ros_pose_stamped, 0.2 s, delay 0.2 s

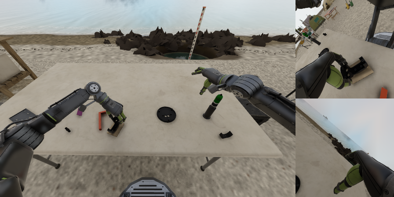R 562 -271 241, 48 13 -87, 84 22 50, 96, tips 15 -12 123, 21 106 124, 4 106 125, -13 107 122, -28 104 102. L 452 182 52, 0 0 -100, 35 94 0, 45, tips 15 -15 125, 24 -75 126, 6 -75 125, -9 -40 61, -21 -39 55. Base. Head 0 45. Camera 104 -1 582, 71 0 -71, 0 -100 0
right_pose: {position: {x: 0.5619, y: -0.2711, z: 0.2414}, orientation: {x: 0.590, y: 0.765, z: 0.206, w: 0.157}}
right_gripper: {position: 0.0960}
right_thumb: {thumb_x: 0.0150, thumb_y: -0.0120, thumb_z: 0.1231}
right_index: {index_x: 0.0211, index_y: 0.1057, index_z: 0.1242}
right_middle: {middle_x: 0.0040, middle_y: 0.1063, middle_z: 0.1253}
right_ring: {ring_x: -0.0125, ring_y: 0.1068, ring_z: 0.1216}
right_little: {little_x: -0.0282, little_y: 0.1044, little_z: 0.1022}
left_pose: {position: {x: 0.4520, y: 0.1816, z: 0.0522}, orientation: {x: -0.176, y: -0.984, z: 0.000, w: 0.001}}
left_gripper: {position: 0.0452}
left_thumb: {thumb_x: 0.0153, thumb_y: -0.0152, thumb_z: 0.1245}
left_index: {index_x: 0.0241, index_y: -0.0754, index_z: 0.1258}
left_middle: {middle_x: 0.0062, middle_y: -0.0754, middle_z: 0.1253}
left_ring: {ring_x: -0.0094, ring_y: -0.0399, ring_z: 0.0608}
left_little: {little_x: -0.0207, little_y: -0.0394, little_z: 0.0549}
base: {forward: 0.0000, left: 0.0000, turn_left: 0.000}
head: {pan: 0.001, tilt: 0.786}

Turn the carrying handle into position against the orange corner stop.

right_pose: {position: {x: 0.5618, y: -0.2712, z: 0.2414}, orientation: {x: 0.590, y: 0.764, z: 0.206, w: 0.157}}
right_thumb: {thumb_x: 0.0149, thumb_y: -0.0119, thumb_z: 0.1231}
right_index: {index_x: 0.0211, index_y: 0.1056, index_z: 0.1242}
right_middle: {middle_x: 0.0039, middle_y: 0.1062, middle_z: 0.1253}
right_ring: {ring_x: -0.0126, ring_y: 0.1067, ring_z: 0.1216}
right_little: {little_x: -0.0282, little_y: 0.1043, little_z: 0.1022}
left_pose: {position: {x: 0.4533, y: 0.1856, z: 0.0544}, orientation: {x: -0.029, y: -1.000, z: 0.003, w: 0.001}}
left_gripper: {position: 0.0302}
left_thumb: {thumb_x: 0.0162, thumb_y: -0.0270, thumb_z: 0.1234}
left_index: {index_x: 0.0235, index_y: -0.0696, index_z: 0.1252}
left_middle: {middle_x: 0.0060, middle_y: -0.0695, middle_z: 0.1243}
left_ring: {ring_x: -0.0104, ring_y: -0.0410, ring_z: 0.0572}
left_little: {little_x: -0.0210, little_y: -0.0405, little_z: 0.0525}
